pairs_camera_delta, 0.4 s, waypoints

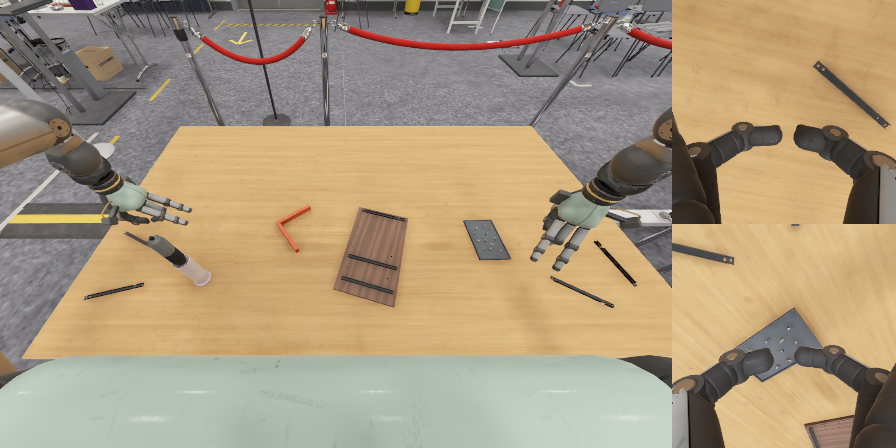R 549 25 595, 0 57 82, -50 71 -50, 16, tips 0 -18 129, 23 103 129, 0 16 131, -23 101 131. L -534 -6 663, 4 57 82, -99 14 -5, 8, tips 0 17 127, 23 -97 134, 0 -9 128, -23 -99 133. Base. Head 0 55. Camera 634, 0 -57 -82

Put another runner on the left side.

R: position x=+0 y=+0 z=+0 grip=+1 thumb thumb_x=+0 thumb_y=+0 thumb_z=+1 index index_x=+0 index_y=+0 index_z=+0 middle middle_x=+0 middle_y=+0 middle_z=+0 ring ring_x=+0 ring_y=+3 ring_z=-3 | L: position x=-49 y=+16 z=+11 rotation rx=+0.4 ry=-17.5 rz=-25.7 grip=+8 thumb thumb_x=+0 thumb_y=+1 thumb_z=+2 index index_x=+0 index_y=-5 index_z=-5 middle middle_x=+0 middle_y=-7 middle_z=+3 ring ring_x=+0 ring_y=-4 ring_z=-4 | base forward=+0 left=+0 turn_left=+0.0
